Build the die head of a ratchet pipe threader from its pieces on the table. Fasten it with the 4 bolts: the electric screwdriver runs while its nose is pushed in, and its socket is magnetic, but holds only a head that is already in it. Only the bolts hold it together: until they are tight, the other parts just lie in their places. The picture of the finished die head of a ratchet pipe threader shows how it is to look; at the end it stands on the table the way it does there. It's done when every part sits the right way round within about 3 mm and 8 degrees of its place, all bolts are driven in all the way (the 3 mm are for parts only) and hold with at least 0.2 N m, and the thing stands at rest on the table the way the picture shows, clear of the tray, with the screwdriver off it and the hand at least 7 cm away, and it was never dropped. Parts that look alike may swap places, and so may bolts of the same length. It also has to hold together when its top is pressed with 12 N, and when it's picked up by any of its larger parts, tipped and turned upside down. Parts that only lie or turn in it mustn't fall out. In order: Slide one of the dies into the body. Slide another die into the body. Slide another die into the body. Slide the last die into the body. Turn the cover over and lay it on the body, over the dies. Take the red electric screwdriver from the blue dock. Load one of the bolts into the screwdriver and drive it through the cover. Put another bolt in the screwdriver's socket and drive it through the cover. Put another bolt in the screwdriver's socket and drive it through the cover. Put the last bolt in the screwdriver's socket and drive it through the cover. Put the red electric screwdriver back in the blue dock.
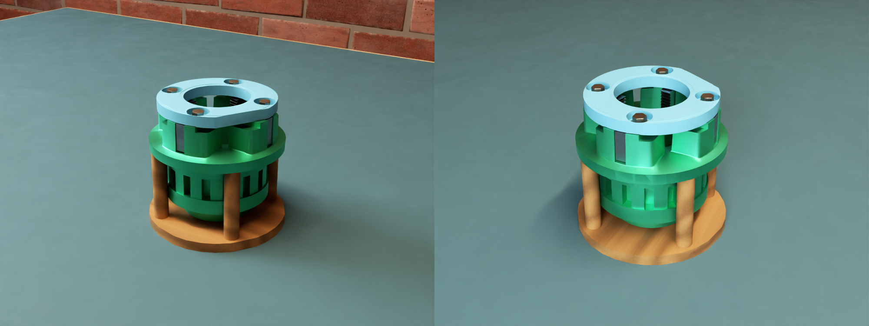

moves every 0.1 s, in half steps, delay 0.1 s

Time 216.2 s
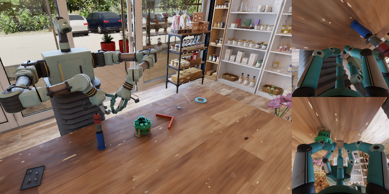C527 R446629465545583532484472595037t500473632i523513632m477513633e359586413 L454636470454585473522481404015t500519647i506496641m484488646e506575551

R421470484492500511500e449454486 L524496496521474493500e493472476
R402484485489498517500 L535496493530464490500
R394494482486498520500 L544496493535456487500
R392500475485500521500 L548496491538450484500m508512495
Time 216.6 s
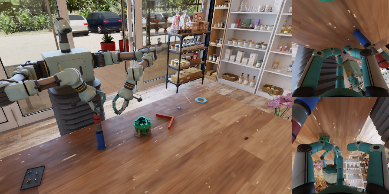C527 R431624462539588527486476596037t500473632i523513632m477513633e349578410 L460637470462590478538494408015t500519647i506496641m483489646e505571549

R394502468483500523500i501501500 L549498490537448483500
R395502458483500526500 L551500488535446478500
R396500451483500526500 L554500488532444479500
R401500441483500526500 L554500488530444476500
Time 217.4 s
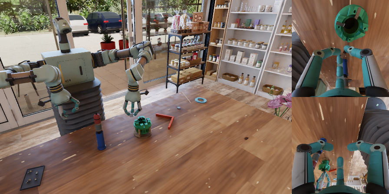C527 R395626442511599507490494599039t500472632i524514632m476514632e325566409 L480638466494600502589507454016t500519647i506496641m483489647e498559532

R458496434489500517500 L521520496510476487500
R471496455490500513500 L511524497504488493500
R483496475 L504522501
R491496492496500504500 L500516503
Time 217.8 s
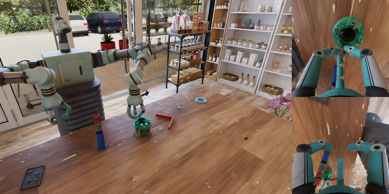C527 R387626430502600501491499600040t500472632i524514632m476514632e319561410 L484642465500600508594502467016t500519647i506496641m483489647e496559527

L499508504500500500500
hold
L499500501
hold
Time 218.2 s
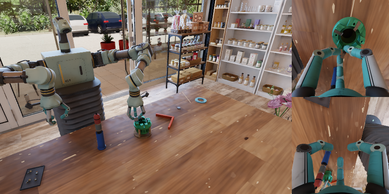C527 R387626430500600500491500600040t500472632i524514632m476514632e319560410 L484644465501600508595502467016t500519647i506496641m483489647e496561526

hold
Lm508511494
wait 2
Lm508511495
hold
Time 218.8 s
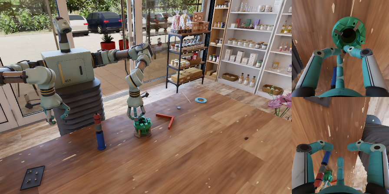C527 R387626430500600500491500600040t500472632i524514632m476514632e319560410 L484644465501600508594502467015t500519647i506496641m483489646e496561526

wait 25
Lm508510495
hold
hold
hold
hold
hold
hold
hold
hold
hold
hold
hold
hold
hold
hold
hold
hold
hold
hold
hold
hold
hold
Lm509510495
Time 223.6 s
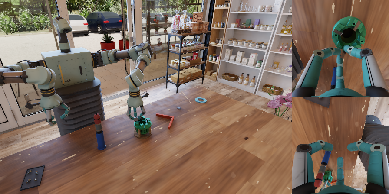C527 R387626430500600500491500600040t500472632i524514632m476514632e319560410 L484644465501600508595502467015t500519647i506496641m483488646e496561526

hold
hold
hold
Lm508511495
hold
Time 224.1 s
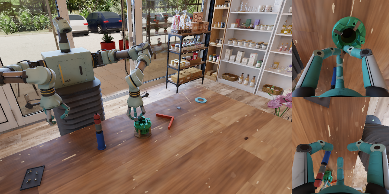C527 R387626430500600500491500600040t500472632i524514632m476514632e319560410 L484644465501600508595502467015t500519647i506496641m484488646e496561526

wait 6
Lt500490495
hold
hold
hold
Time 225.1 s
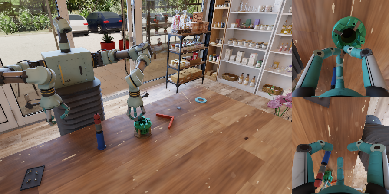C527 R387626430500600500491500600040t500472632i524514632m476514632e319560410 L484644465501600508595502467015t500519646i506496641m484488646e496561526

hold
hold
hold
hold
Lt500491496
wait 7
L499498504497502500500
L499500507494504500500
L499500510494508500500
L499500510492510500500
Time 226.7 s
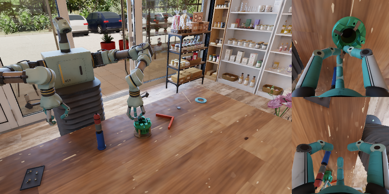C527 R387626430500600500491500600040t500472632i524514632m476514632e319560410 L484644465501600506594501466015t500519646i506496641m484488646e497561527

L499502507494508500500
L497502509499504501500
L499504507507502501500
L499502504511500503500
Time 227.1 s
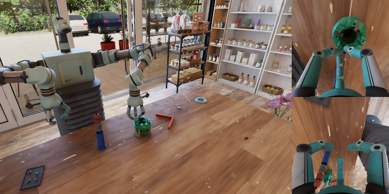C527 R387626430500600500491500600040t500472632i524514632m476514632e319560410 L484645467500600503592501462015t500519646i506496641m484488646e498562530

L499500501518500504500
L499498499523500505500
L500498497527500507500
L499498496530500507500
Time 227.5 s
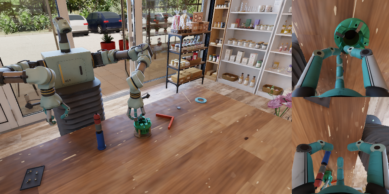C527 R387626430500600500491500600040t500472632i524514632m476514632e319560410 L484645467498599515592508462015t500519646i506496641m484488646e496562525

L500498494530500507500
L500500494528500505500
L500504494521500504500
L499498504497500500500
